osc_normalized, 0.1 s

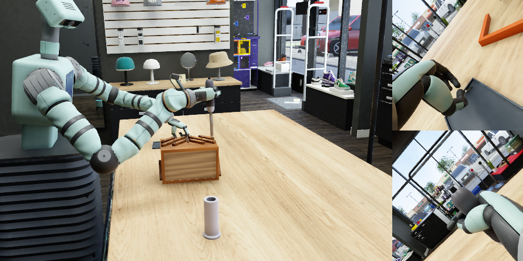R 648 -156 317, 54 84 6, 84 -54 -2, 0, tips 11 48 97, 18 23 95, 5 36 64. L 561 175 21, 11 -10 -99, -91 40 -14, 0, tips 15 -30 91, 16 -49 92, 5 -37 62. Base. Camera 354 -1507 543, 16 95 -27, 99 -17 -3

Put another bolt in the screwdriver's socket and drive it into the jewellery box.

[0.000, -0.007, -0.001, 0.000, 0.000, 0.000, 1.00, 0.000, 0.000, 0.000, 0.000, 0.000, 0.000, 0.000, 0.000, 0.000, 0.000, 0.000, 0.000, 0.000, 0.000, 0.000, 1.00, 0.000, 0.000, 0.000, 0.000, 0.000, 0.000, 0.000, 0.000, 0.000, 0.000, 0.000, 0.000]
